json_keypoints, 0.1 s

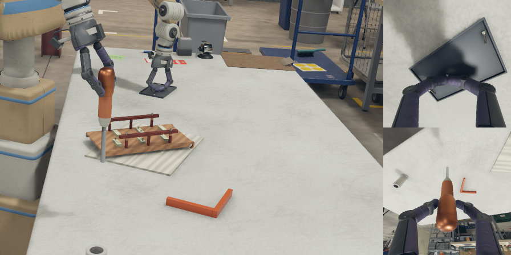R 535 -561 311, 42 -3 -91, 6 100 0, 29, tips 0 -23 145, 0 22 145. L 370 367 2, -5 -8 -100, 55 83 -9, 0, tips 0 8 128, 0 -6 129. Base. Camera 1030 -1779 739, -22 91 -36, 96 27 9
{"right": {"points": [484.4, -557.6, 419.8, 533.7, -585.2, 311.1, 536.7, -536.4, 311.1], "thumb": [0.0, -23.3, 145.3], "index": [0.0, 22.2, 145.5]}, "left": {"points": [376.2, 376.0, 121.6, 376.0, 375.3, 1.2, 365.0, 358.7, 3.0], "thumb": [0.0, 7.9, 128.0], "index": [0.0, -5.8, 128.9]}, "base": [0.0, 0.0, 0.000]}

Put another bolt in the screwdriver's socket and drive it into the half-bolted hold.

{"right": {"points": [484.2, -557.6, 420.5, 534.0, -577.8, 311.8, 536.1, -543.9, 311.8], "thumb": [0.0, -1.2, 136.5], "index": [0.0, -11.2, 129.5]}, "left": {"points": [374.3, 382.1, 121.5, 374.1, 381.5, 1.1, 363.0, 364.9, 2.9], "thumb": [0.0, 4.4, 125.5], "index": [0.0, 1.3, 124.3]}, "base": [-0.1, 0.1, 0.000]}
